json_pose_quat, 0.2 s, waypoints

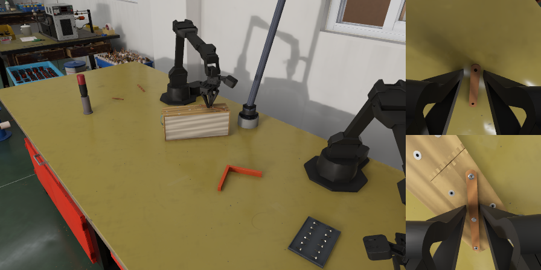R 195 -64 137, 1 0 -100, -91 -41 -1, 20. L 377 794 12, 0 1 -100, 82 58 0, 28. Camera 1002 781 664, -58 -64 -50, -74 67 1
{"right": {"position": [0.195, -0.064, 0.137], "rotation": [0.004, -0.839, 0.543, -0.003], "gripper": 0.020}, "left": {"position": [0.377, 0.794, 0.012], "rotation": [0.002, -0.460, -0.888, -0.002], "gripper": 0.028}}

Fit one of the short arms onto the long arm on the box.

{"right": {"position": [0.195, -0.064, 0.136], "rotation": [0.004, -0.839, 0.544, -0.003], "gripper": 0.009}, "left": {"position": [0.377, 0.793, 0.012], "gripper": 0.022}}
